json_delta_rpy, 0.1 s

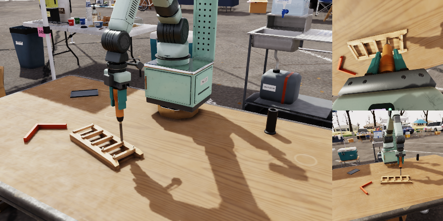R 431 -5 187, 4 0 -100, 27 96 1, 34. Camera 1232 675 616, -78 -47 -40, -52 86 0

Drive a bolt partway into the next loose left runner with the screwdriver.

{"arm": {"grip": 0.00}}
